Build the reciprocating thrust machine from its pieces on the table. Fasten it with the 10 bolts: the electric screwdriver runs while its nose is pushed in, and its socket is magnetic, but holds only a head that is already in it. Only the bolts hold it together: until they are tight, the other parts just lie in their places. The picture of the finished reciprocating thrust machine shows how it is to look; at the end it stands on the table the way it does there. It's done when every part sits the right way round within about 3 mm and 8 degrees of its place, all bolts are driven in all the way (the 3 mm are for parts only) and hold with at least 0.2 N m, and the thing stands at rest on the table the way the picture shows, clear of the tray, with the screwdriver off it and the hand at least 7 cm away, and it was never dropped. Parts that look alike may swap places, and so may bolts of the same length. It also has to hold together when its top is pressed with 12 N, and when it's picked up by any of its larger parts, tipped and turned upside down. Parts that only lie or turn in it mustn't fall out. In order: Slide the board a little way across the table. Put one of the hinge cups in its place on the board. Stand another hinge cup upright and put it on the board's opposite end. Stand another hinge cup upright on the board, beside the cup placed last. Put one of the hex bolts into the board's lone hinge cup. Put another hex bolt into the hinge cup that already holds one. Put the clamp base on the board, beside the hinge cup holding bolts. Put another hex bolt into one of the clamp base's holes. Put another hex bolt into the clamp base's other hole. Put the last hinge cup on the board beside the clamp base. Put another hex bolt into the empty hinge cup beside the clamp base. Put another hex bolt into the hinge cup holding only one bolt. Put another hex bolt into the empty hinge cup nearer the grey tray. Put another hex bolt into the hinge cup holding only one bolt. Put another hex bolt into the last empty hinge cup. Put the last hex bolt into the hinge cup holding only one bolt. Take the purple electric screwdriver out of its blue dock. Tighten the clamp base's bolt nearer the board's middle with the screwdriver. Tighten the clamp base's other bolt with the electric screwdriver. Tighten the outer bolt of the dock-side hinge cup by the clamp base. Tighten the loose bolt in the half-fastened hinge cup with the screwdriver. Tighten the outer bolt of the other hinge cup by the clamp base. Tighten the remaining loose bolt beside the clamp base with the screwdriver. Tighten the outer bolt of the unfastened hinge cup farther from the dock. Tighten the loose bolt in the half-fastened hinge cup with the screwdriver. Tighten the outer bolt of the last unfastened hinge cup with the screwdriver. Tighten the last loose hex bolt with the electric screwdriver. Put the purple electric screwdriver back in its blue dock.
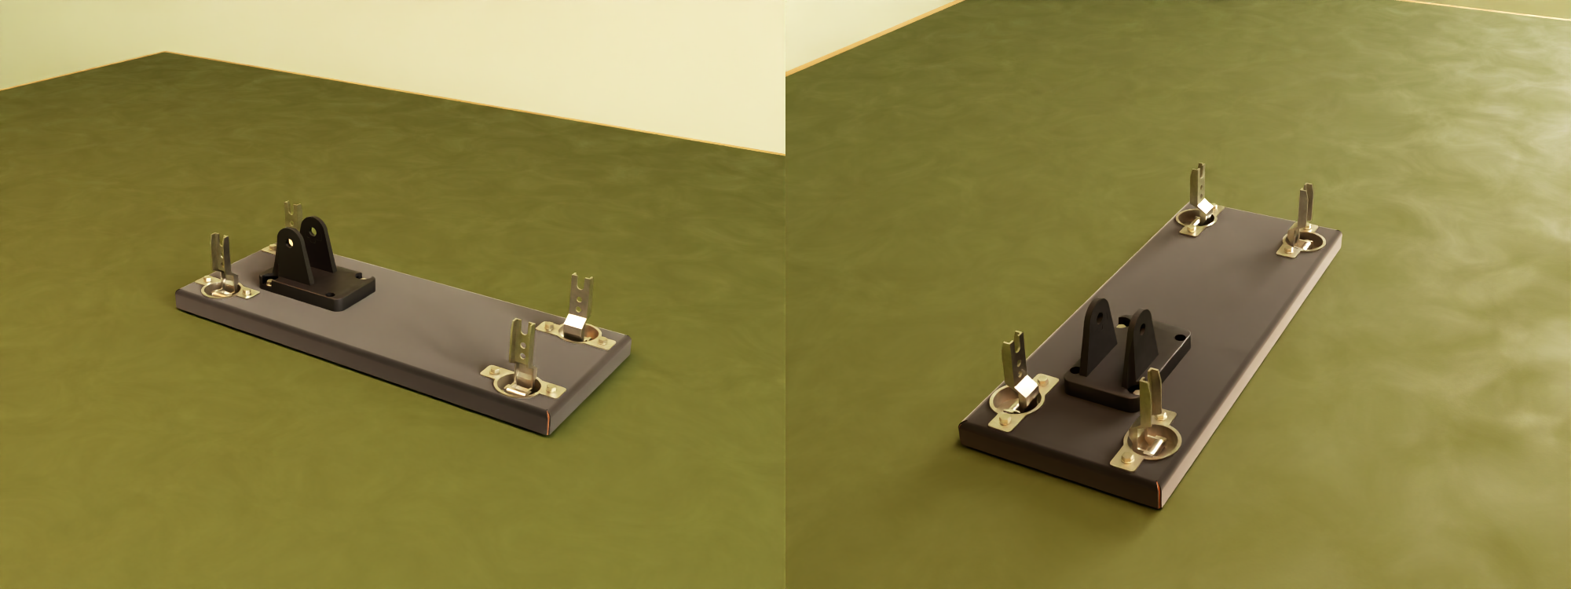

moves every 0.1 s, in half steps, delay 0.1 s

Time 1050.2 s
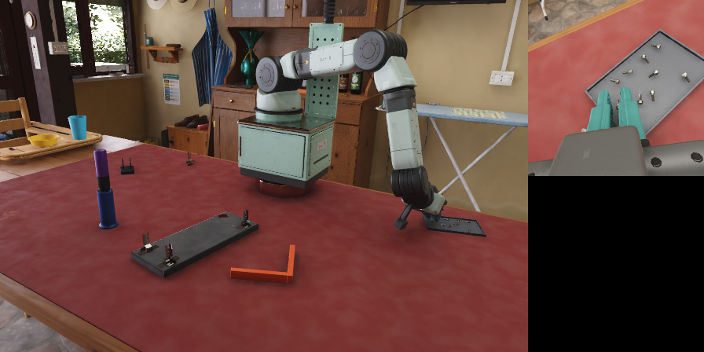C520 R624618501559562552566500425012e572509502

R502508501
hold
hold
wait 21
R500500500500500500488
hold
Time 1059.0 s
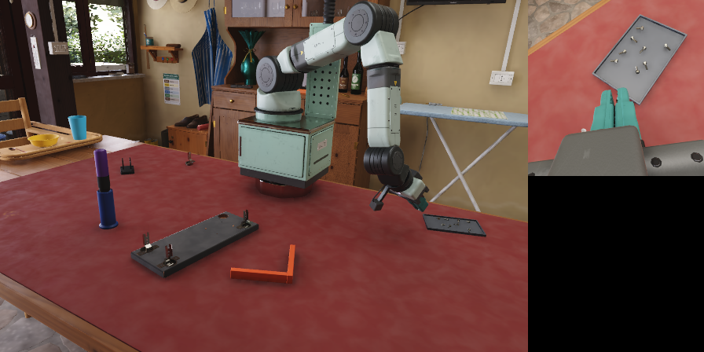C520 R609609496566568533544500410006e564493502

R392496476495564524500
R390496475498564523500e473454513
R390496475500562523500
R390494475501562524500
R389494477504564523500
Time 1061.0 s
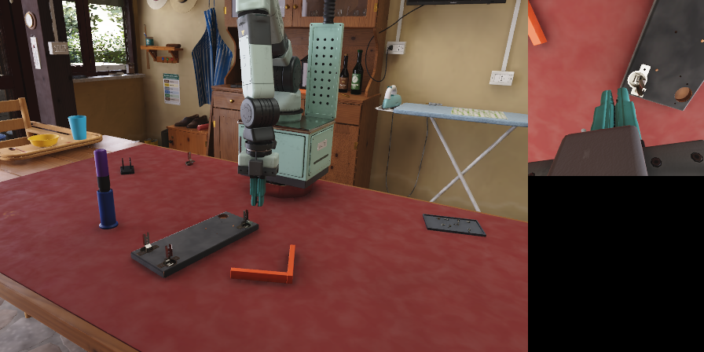C520 R493602480500600500404500529006e487467509

R456514498510532495500
R473530498505518498500
R483544500502506501500
R492544499
R496536499
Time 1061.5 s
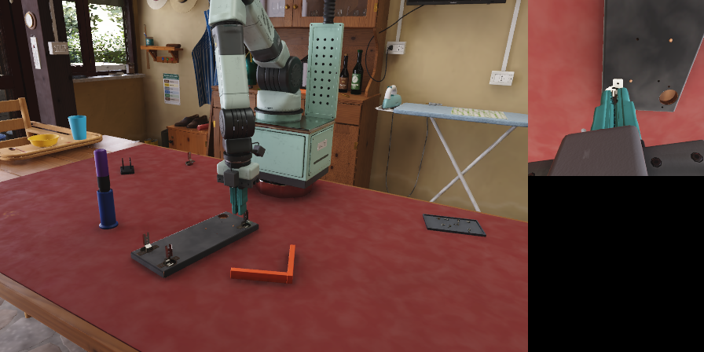C520 R486609480502600505410500543006e479473506

R500522500
R499514502
R500508500
R500506500
hold
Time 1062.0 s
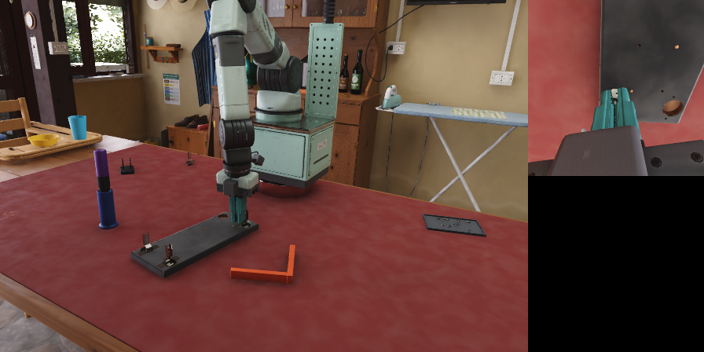C520 R486614480502600504410500543006e480478502

hold
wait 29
R501506498
R501510498
R501510498
R500508500
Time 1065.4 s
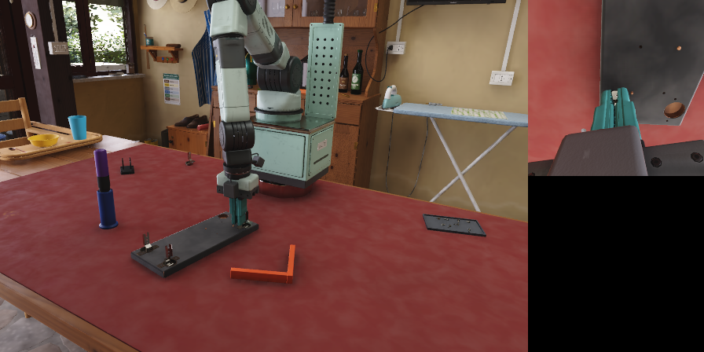C520 R486615480502600504410500543006e480479501

R500506500
R500506500
hold
R500504500503500499500
hold
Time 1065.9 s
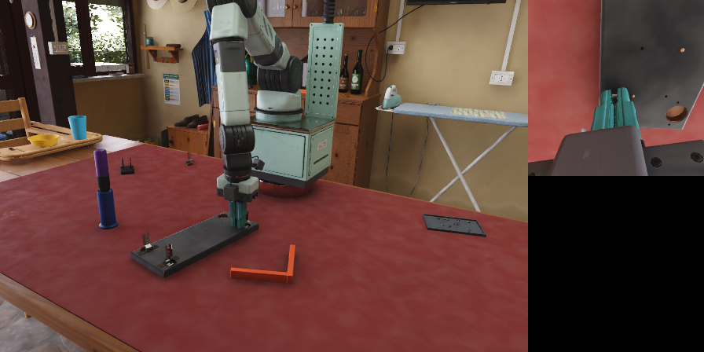C520 R486617480502600505410500543006e480480500

R500502500505500498500
R502502501510500495500
R502502501513500494500
R500502500511500494500
R500502500508498495500
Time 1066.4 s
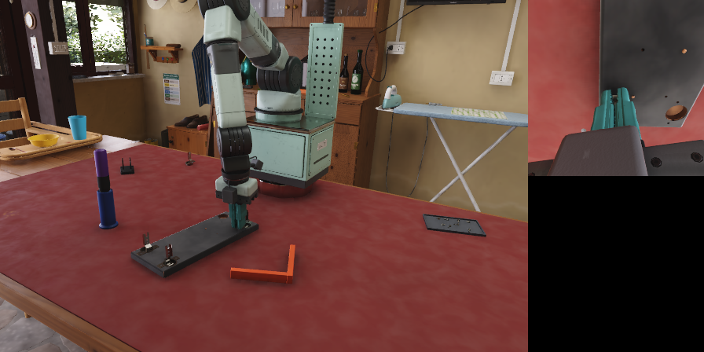C520 R486617480505599512409500542006e474484501

R500504500506494496500
R500504500505490498500
R500506500503486499500
R500506500500480500500
R502504501500474500500
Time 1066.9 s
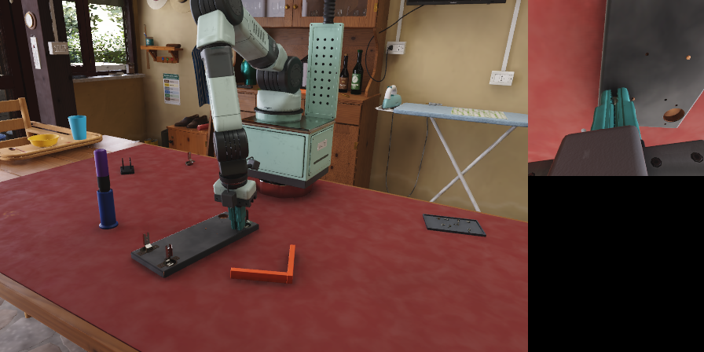C520 R486618480507598517407500536006e472486501

R502504501500476500500
R502504501500486500500
hold
R500504500
hold
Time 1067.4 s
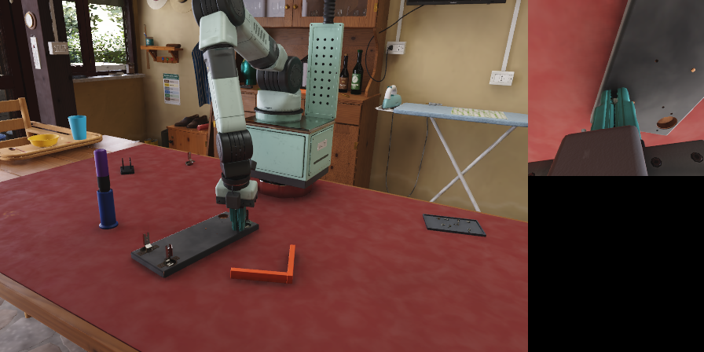C520 R486619479504598518402500521006e473486500

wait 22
R500504500500502500514
R500504500500502500504
hold
hold
hold
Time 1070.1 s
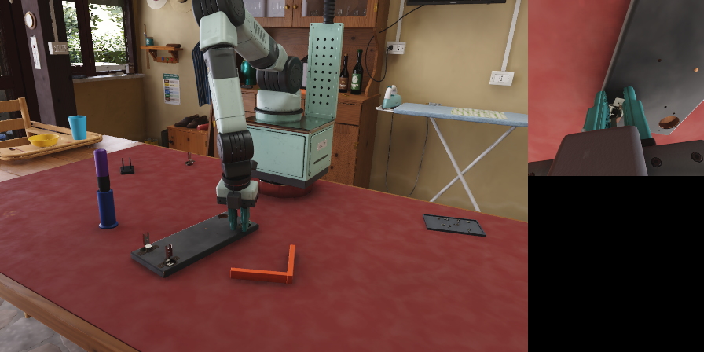C520 R487619479504598518402501521019e473486500

hold
hold
hold
hold
hold
hold
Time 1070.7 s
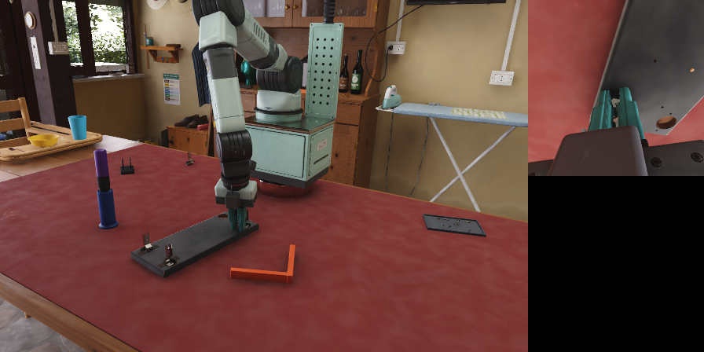C520 R486619480504598518402500521010e473486500

hold
hold
hold
hold
hold
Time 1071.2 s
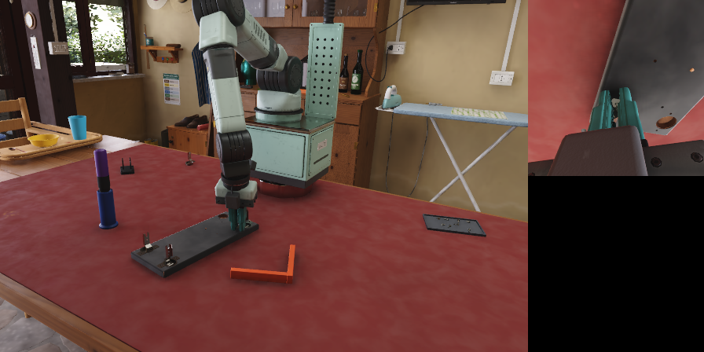C520 R486619480504598518402500521010e473486500

hold
hold
hold
hold
hold
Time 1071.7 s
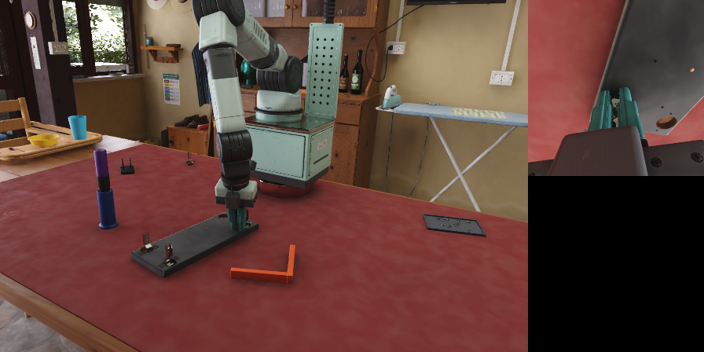C520 R486619480504598518402500521010e473486500

hold
hold
hold
hold
hold
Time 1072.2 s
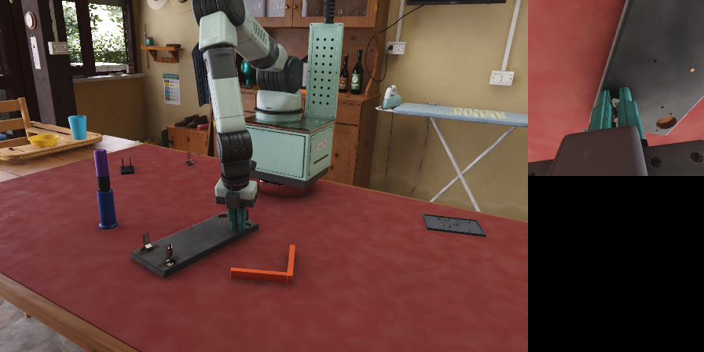C520 R486619480504598518402500521010e473486500

hold
hold
hold
hold
hold
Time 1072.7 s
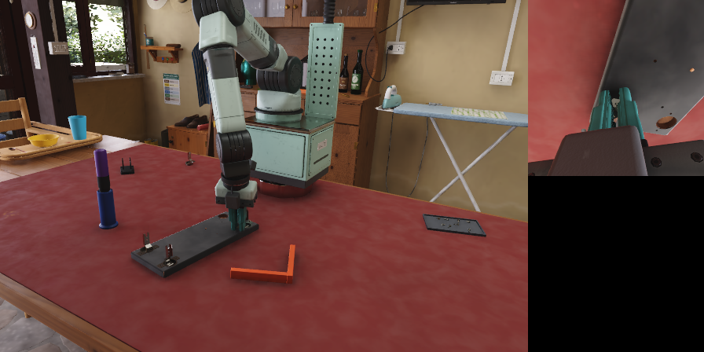C520 R486619480504598518402500521010e473486500

hold
hold
hold
hold
hold
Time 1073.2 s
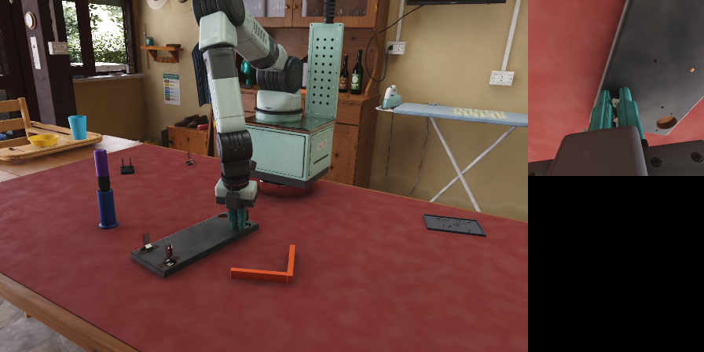C520 R486619480504598518402500521010e473486500

hold
hold
hold
hold
hold
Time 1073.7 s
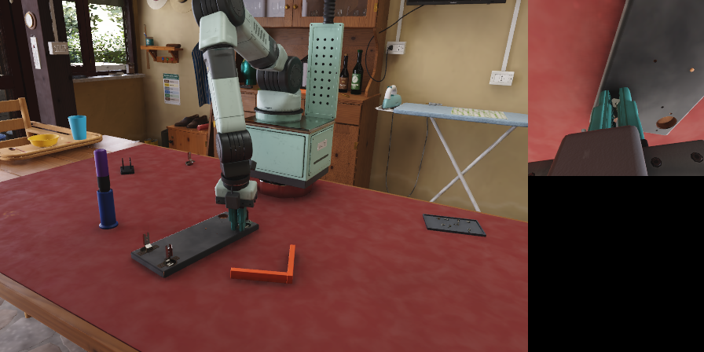C520 R486619480504598518402500521010e473486500

hold
hold
hold
hold
hold
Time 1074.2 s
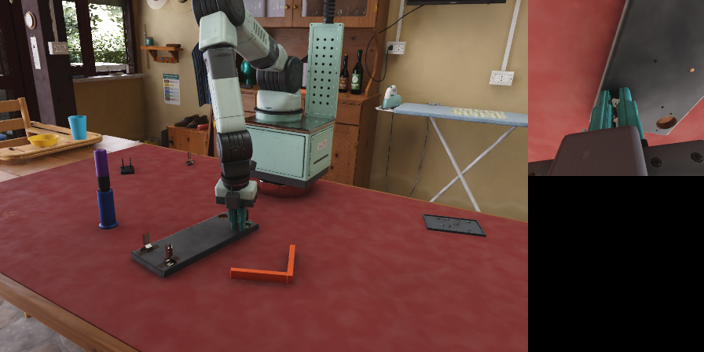C520 R486619480504598518402500521010e473486500

hold
hold
hold
hold
hold
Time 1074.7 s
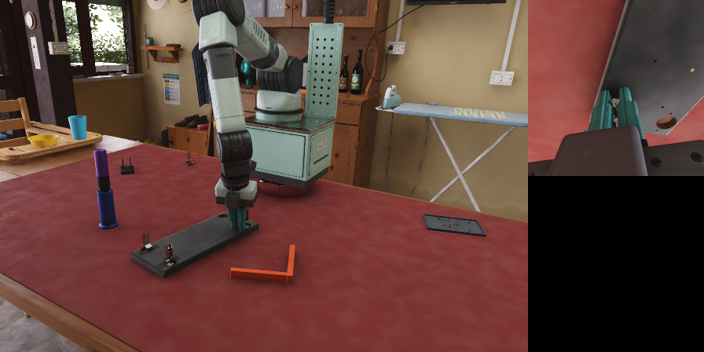C520 R486619480504598518402500521010e473486500

hold
hold
hold
hold
hold
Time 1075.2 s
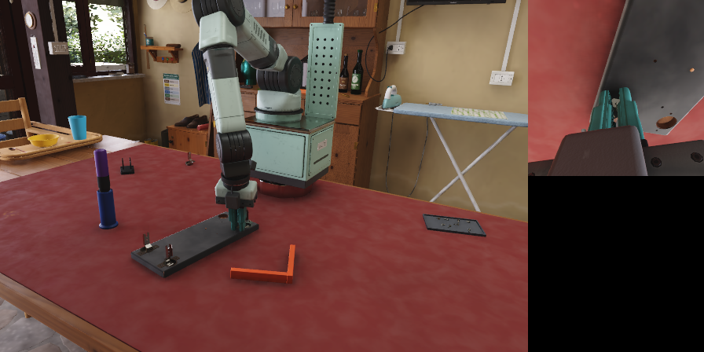C520 R486619480504598518402500521010e473486500

hold
hold
hold
hold
hold
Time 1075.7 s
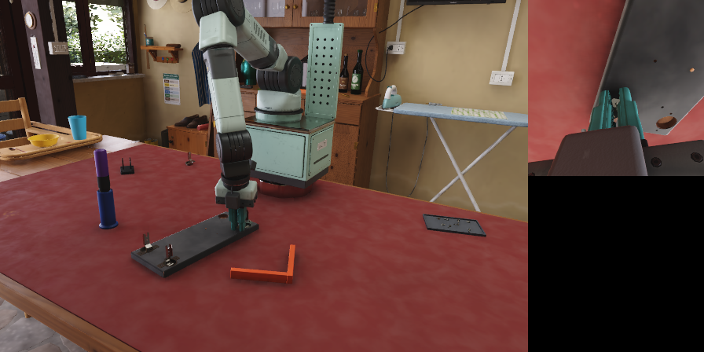C520 R486619480504598518402500521010e473486500

hold
hold
hold
hold
hold
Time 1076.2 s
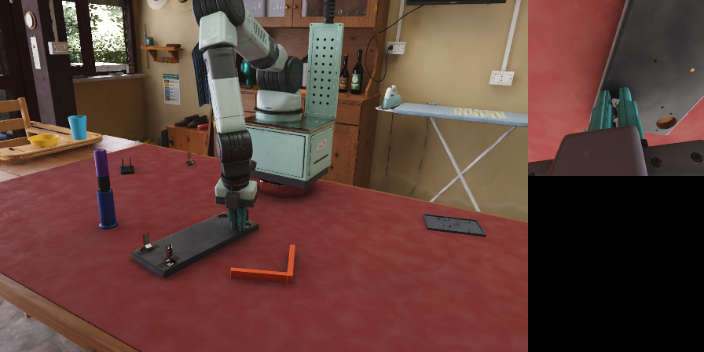C520 R486619480504598518402500521010e473486500

hold
hold
hold
hold
hold
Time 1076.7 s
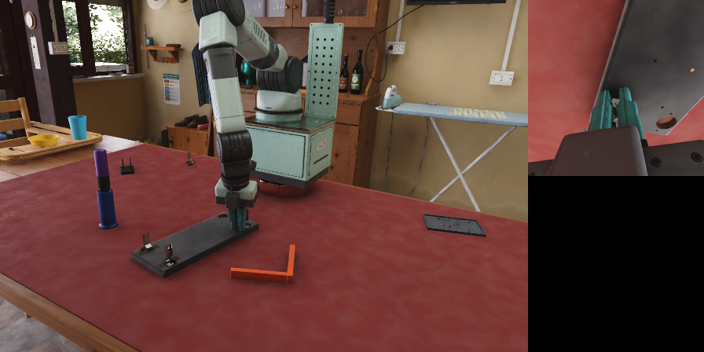C520 R486619480504598518402500521010e473486500

hold
hold
hold
hold
hold
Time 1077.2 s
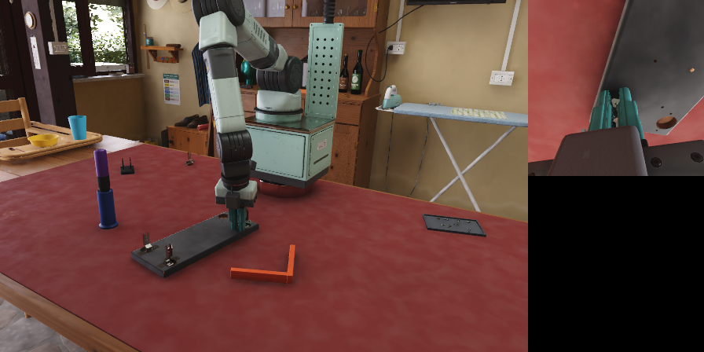C520 R486619480504598518402500521010e473486500

hold
hold
hold
hold
hold
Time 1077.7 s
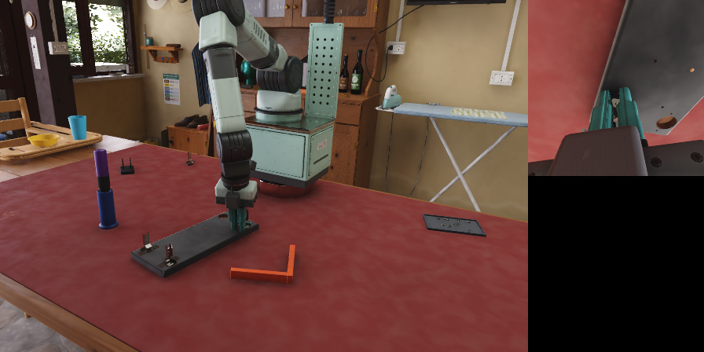C520 R486619480504598518402500521010e473486500

R503502499
R503490499
R503472499
R497450501
R492438505
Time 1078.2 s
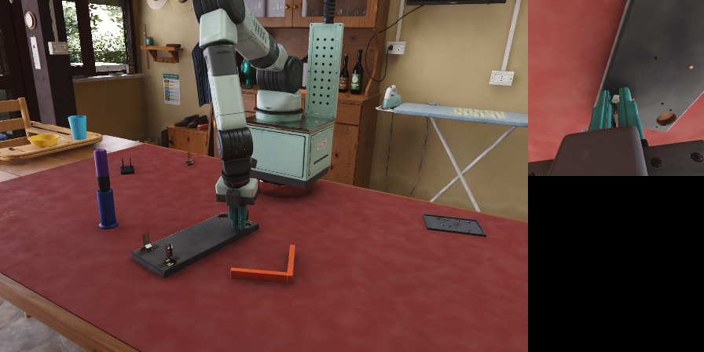C520 R486615479504598518402500522010e473482503

R480446520499510502500
R463468541499526504500
R448486557499538504500
R439496569499544502540
R435498576499546502540
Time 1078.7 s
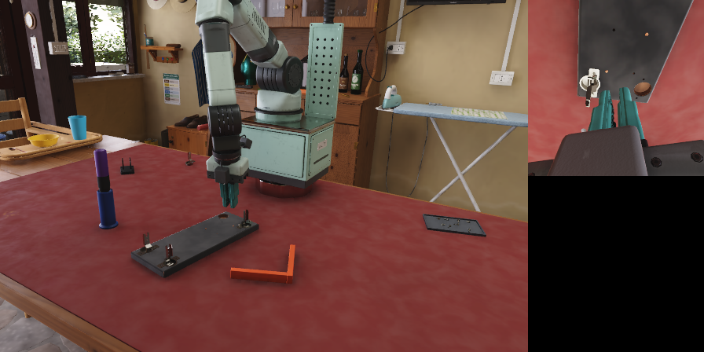C520 R479605487505599516407498537010e471473512

R431498579499546504540
R434498578499544504540e462486556
R433498581499546504540
R433498579499546504540
R433498579499546504540
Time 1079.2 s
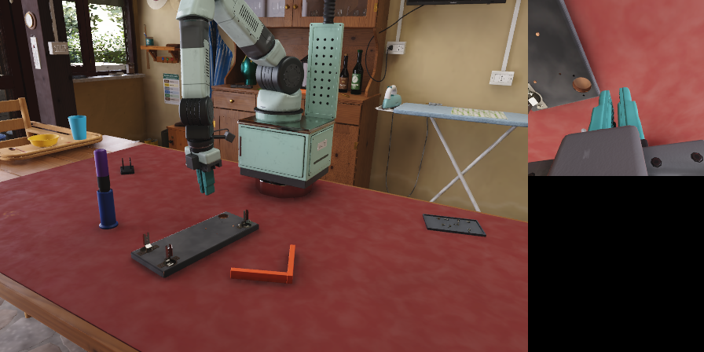C520 R461605508508599512431497572010e461469526

R433498575499546504537
R432500577499546502500
R430500578499546504500
R432498577499544504500
R433498575500544504500
